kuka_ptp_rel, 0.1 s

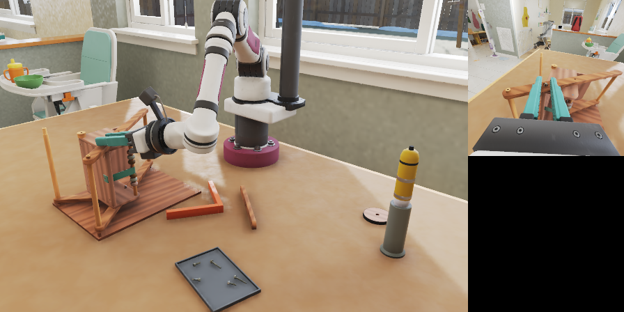R joints -30 57 79 -106 111 -78, 479 17 956, 25 -94 -22, -97 -26 -1, 17. Camera 865 758 1261, -66 -64 -40, -69 72 0

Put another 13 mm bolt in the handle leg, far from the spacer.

PTP_REL {A1 -0.06, A2 -0.25, A3 0.09, A4 -0.03, A5 0.13, A6 -0.21}
